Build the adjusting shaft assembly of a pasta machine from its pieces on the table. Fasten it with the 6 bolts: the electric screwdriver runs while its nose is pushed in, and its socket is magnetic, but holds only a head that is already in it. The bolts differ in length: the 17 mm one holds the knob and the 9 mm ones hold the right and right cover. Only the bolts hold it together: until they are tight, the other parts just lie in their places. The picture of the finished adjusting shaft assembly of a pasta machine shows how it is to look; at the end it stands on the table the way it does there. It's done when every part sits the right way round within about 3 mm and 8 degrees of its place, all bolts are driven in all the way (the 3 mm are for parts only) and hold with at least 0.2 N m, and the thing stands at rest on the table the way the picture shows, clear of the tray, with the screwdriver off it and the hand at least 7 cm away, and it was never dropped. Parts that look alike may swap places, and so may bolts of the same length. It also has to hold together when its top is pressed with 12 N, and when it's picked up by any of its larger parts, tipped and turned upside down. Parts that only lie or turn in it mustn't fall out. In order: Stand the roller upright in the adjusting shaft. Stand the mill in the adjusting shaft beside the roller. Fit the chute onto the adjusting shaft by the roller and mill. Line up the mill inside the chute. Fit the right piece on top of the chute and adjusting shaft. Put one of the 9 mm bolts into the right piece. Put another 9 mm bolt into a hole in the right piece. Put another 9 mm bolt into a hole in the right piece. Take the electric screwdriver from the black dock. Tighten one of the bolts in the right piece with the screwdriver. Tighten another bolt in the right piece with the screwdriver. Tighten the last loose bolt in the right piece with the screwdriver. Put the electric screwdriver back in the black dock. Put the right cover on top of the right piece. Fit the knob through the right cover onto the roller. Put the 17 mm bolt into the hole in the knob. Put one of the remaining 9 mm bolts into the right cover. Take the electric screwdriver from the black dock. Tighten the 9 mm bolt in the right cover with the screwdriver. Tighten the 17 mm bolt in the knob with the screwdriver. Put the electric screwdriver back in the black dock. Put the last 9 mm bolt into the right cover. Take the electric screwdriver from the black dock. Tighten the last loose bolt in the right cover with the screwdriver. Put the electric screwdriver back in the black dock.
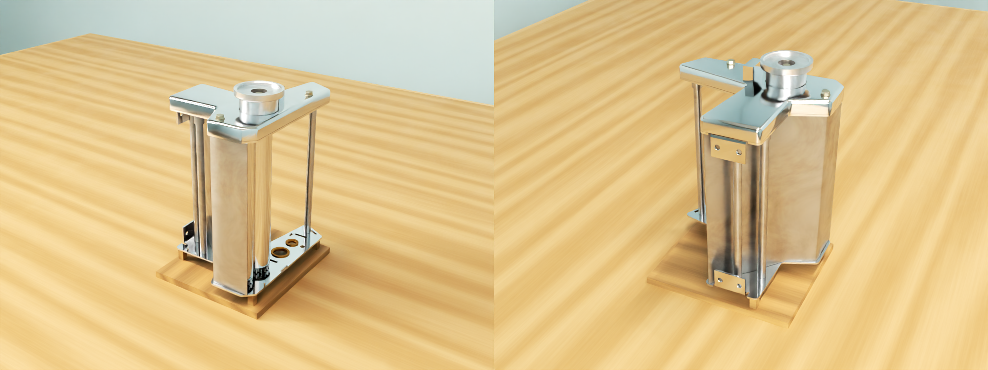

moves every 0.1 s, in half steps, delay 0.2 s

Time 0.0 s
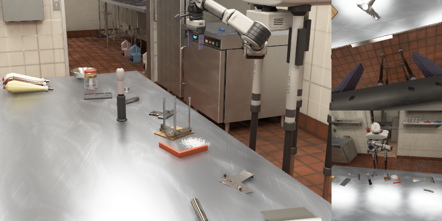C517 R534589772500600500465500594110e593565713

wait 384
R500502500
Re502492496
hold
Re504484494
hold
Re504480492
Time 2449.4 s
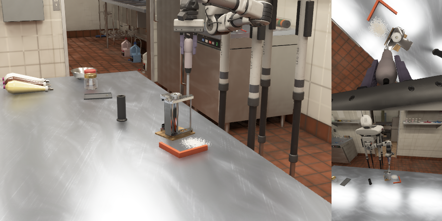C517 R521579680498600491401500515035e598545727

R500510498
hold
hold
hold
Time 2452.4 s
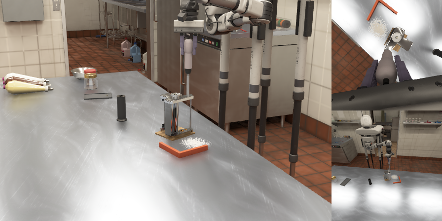C517 R521580680498600491401499515035e599544727

hold
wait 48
R498496498
R498480498
R492468492500484498500
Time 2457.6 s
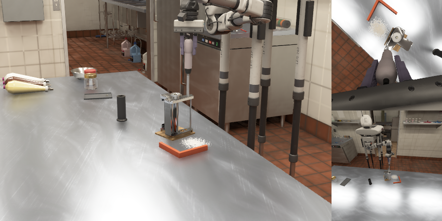C517 R521580680498600491401499515035e599543727

R482458487498464500500
R475464483498450500500
R473474479500442500500
R471480477500440500500
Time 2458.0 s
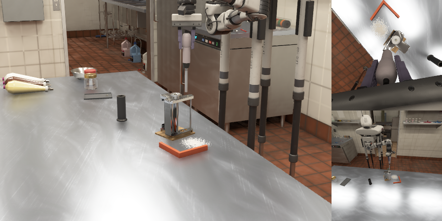C517 R518573678500600490400500498035e595539727

R473482479500446500500
R477484483498458500500
R480486487498472500500
R488492492500484500500
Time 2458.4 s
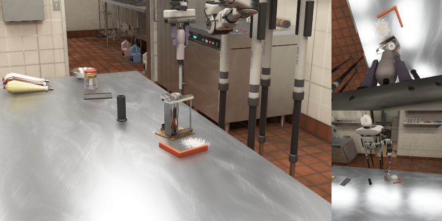C517 R512569673504600492409500457035e584535725

hold
hold
hold
hold
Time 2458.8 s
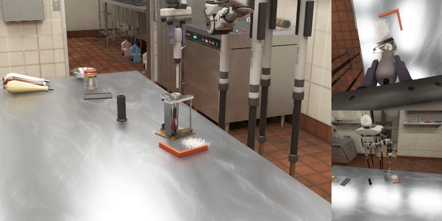C517 R510568671505600492414500448035e580533725

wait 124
R498500502
R494510510500500502500
R490518514
R492522512
R496520508
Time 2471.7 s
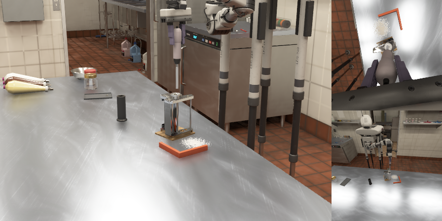C517 R510569672505600492414500449035e580534725

R498510504
hold
hold
hold
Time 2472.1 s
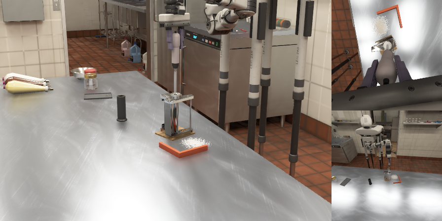C517 R509573674504600492414500449035e581536724

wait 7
R502500500
R502502500
R500504500
R500506500
R500506500
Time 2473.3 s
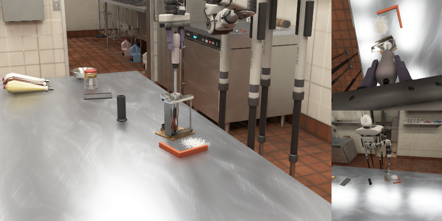C517 R509573674504600492414500449035e581536724

R500498500
hold
hold
hold
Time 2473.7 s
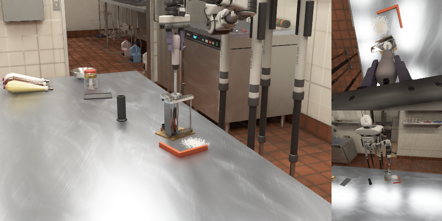C517 R509574674504600492414500449035e582536724

hold
hold
hold
hold
hold
hold
hold
R500500500
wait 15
R500500500500498500500
R500500500500486500500
R500500500500472500500
R500500500500466500500
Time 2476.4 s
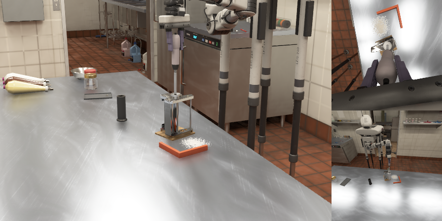C517 R509574674505600492414500448035e581536724

R502502500500464500500
R502502500500464500500
R500500500500464500500
R500500500500464500500
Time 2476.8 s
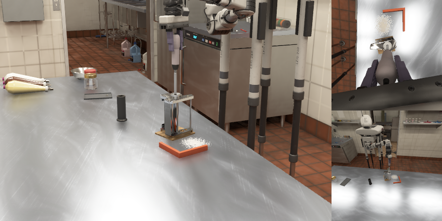C517 R509574674506600494429500430035e580536724

R500502500500464500500
R500500500500466500500
R500500500500466500500
R500502500500464500500
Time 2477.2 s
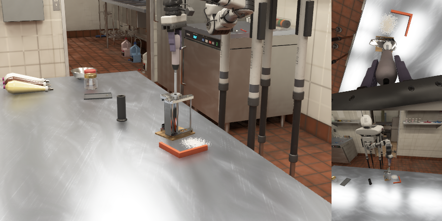C517 R509574674508600496451500413035e579535724

R500502500500464500500
R500500500500464500500
R500500500500466500500
R500502500498466500500
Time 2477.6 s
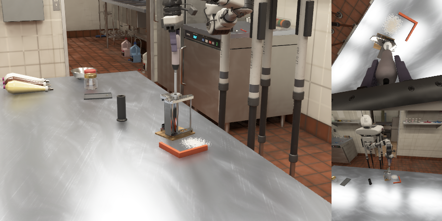C517 R509574674509600498475500403035e578534724

R500502500498470500500
R500500500500494500500
R500500500500520500500
R500500500500534500500
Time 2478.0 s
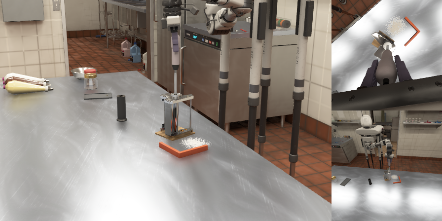C517 R509575674509600500500500400035e577533724

R500500498500536500500
R500500498500536500500
R500502500500536500500
R500502500500536500500
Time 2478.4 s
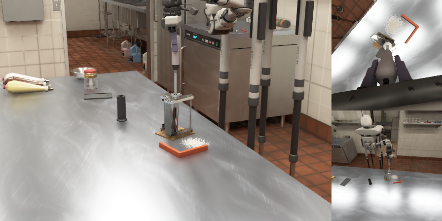C517 R509575674509600498480500402035e578534724

R500500498500536500500
R500500498500536500500
R500502500500534500500
R500502500500534500500
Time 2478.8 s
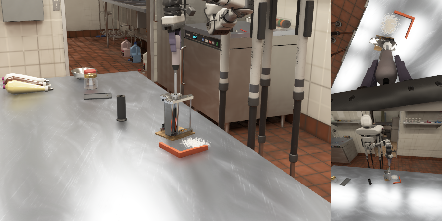C517 R509575674508600496454500411035e579535724

R500500500500536500500
R500500500500536500500
R500500500500536500500
R500500500500534500500
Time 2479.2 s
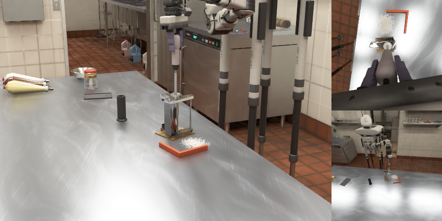C517 R509575674507600494433500426035e580535724

R500502498500532500500
R500502498500520500500
R500500500
hold
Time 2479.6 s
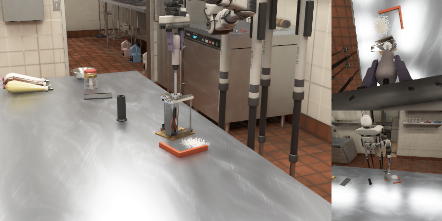C517 R509575674505600492416500446035e581536724

R500500500500500500500
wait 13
R500504500
R500506500
R500508498
hold
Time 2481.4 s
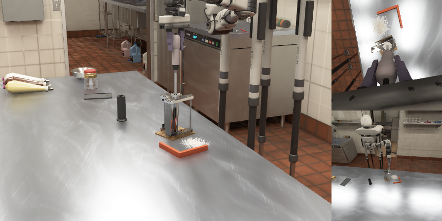C517 R509575674504600492414500449035e582537724

R500508498
R502508500
hold
R500508502
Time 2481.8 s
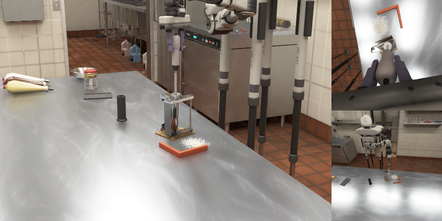C517 R509575674504600492414500449035e581537724

hold
R498508500
hold
R498508498
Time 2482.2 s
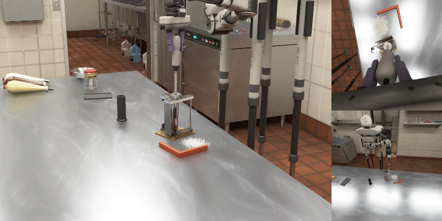C517 R509575674504600492414499449035e582537724

hold
R500508498
R502508498
R502510500
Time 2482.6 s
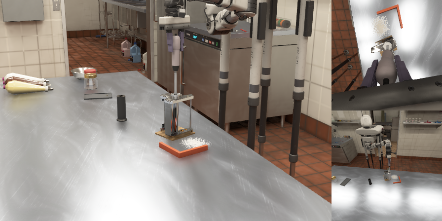C517 R509576674505600492414500448035e582537724

hold
hold
R498508500
hold
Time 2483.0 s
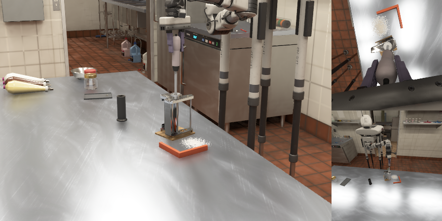C517 R509576674504600492414499449035e582537724

R498508500
R498508498
hold
R500510498
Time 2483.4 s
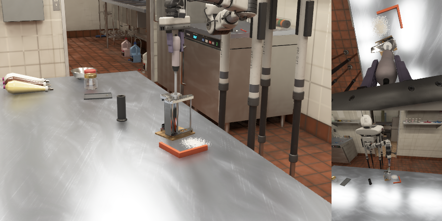C517 R509576674504600492414500448035e582537724

hold
R500508500
hold
R500508500
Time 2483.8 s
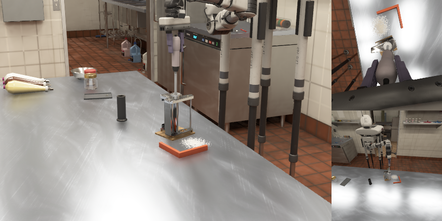C517 R509576674504600492414500448035e582537724

hold
R500510500
hold
hold
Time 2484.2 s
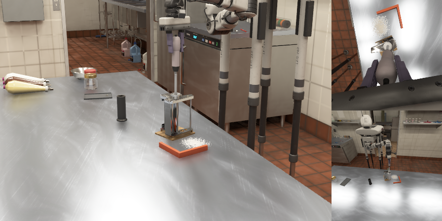C517 R509576674504600492414500448035e582537724

hold
hold
hold
hold
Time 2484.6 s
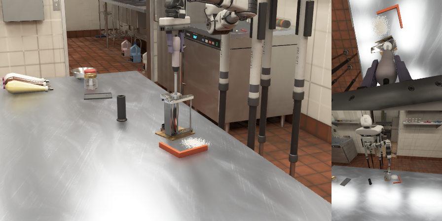C517 R509576674504600492414499448035e582538724

R500510500
hold
hold
hold
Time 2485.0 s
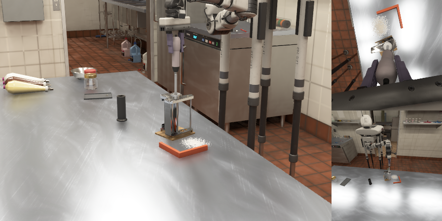C517 R509577674504600492414499449035e582538724

hold
hold
hold
R498510498
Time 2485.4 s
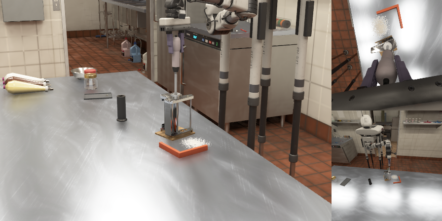C517 R509577674504600492414499449035e582538724

hold
hold
R500508500
hold
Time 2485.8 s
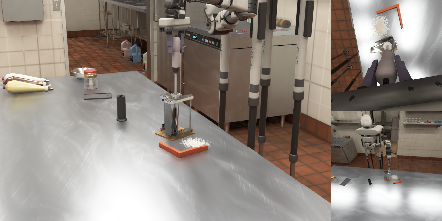C517 R509577674504600492414500448035e582538724

hold
R500510500
hold
hold
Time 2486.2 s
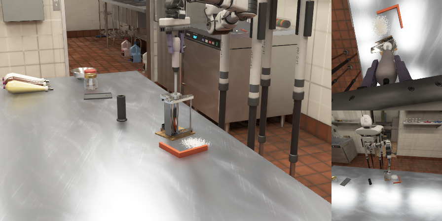C517 R509577674504600492414500448035e582538724

hold
hold
hold
R500510500
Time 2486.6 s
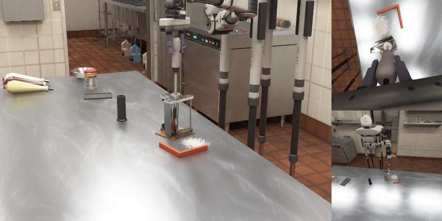C517 R509577674504600492415499448035e582538724

hold
hold
hold
hold
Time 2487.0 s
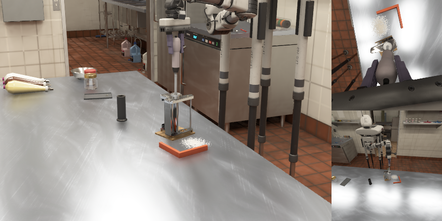C517 R509577674504600492414499448035e582538724

Re500494502
hold
hold
hold
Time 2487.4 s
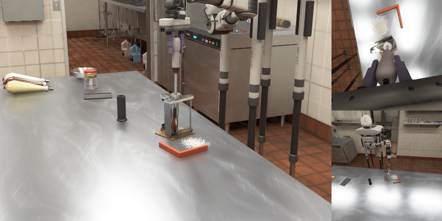C517 R509577674504600492414499448035e582537724

hold
hold
hold
hold
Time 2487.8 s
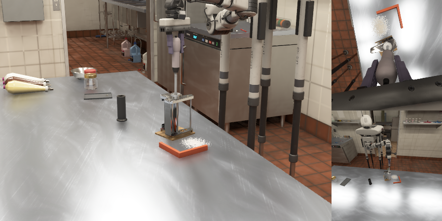C517 R509577674504600492414499448035e582537724

hold
hold
hold
hold
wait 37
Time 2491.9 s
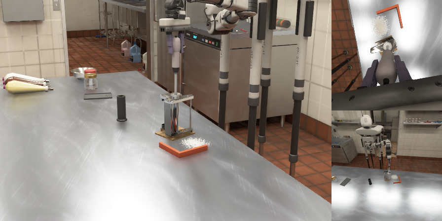C517 R509577674504600492414499449035e582537724

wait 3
R500506500
R500490500
R498472502
R486452512500506500500
R471438529500510500500
R451454546500514500500
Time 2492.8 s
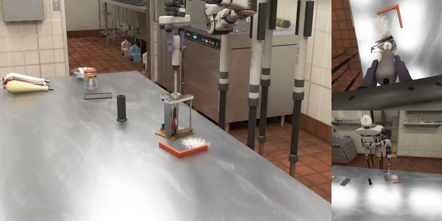C517 R509574674504600492414500449035e582536724

R436478560500516500500
R426492564500520500500
R424494567500522500500
R426498566500524500500
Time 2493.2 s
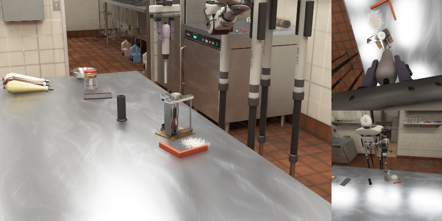C517 R497566685504600492409500459035e576531725

R426500566500524500500
R424500567500524500500
R424498569500526500500
R426498568500526502500
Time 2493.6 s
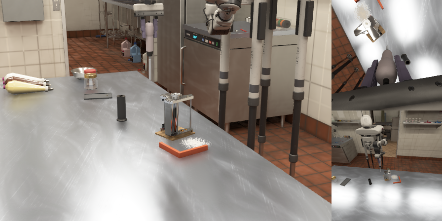C517 R481566699502600491403500475035e566530725

R426498568500526502500
R428506566500524500500
R432518564500522500500
R438540556500522500500
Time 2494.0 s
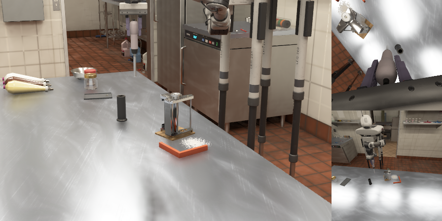C517 R465566714500600491400500495035e554530726

R447558546500520500500
R463568533500516500500
R477566523500512500500
R488552512500508502500
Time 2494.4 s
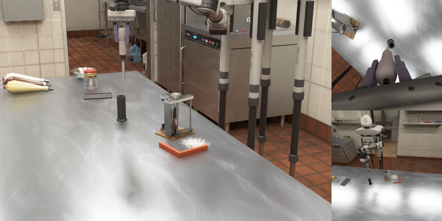C517 R452576725499600491401500510035e542533726

R492534508502506502500
R498514504
hold
R500498500
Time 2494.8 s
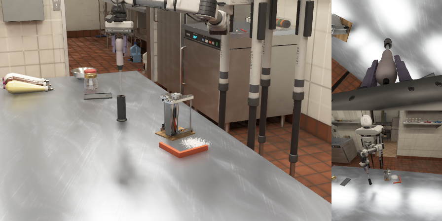C517 R449586727498600492401499516035e540539725

hold
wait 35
R500502500
R500516500
R500534500
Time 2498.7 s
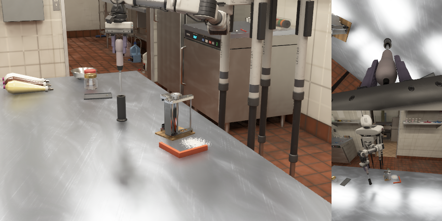C517 R449586727498600492401499516035e540540725

R500548502498500498500
R500556502
R500560504
R500562502
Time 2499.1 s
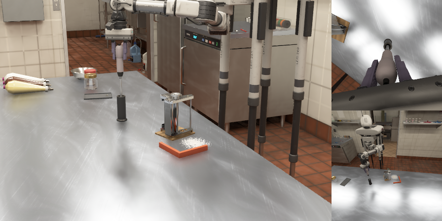C517 R449595728499600491401500516035e540543724

R500562500
R500558500
R500546500
R500530500
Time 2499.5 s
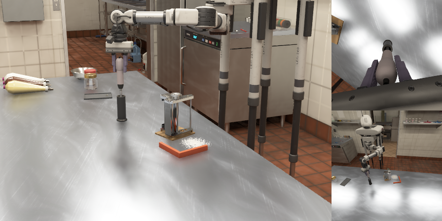C517 R449609728499600491401500516035e540549723

R502514500
hold
R500496500
hold
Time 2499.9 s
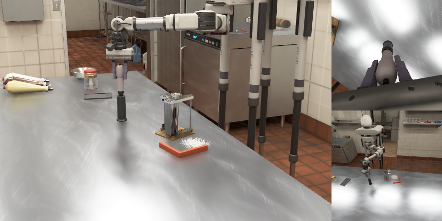C517 R449615728499600491401500516035e539553722

hold
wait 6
R500502502
R500506502
R502510500
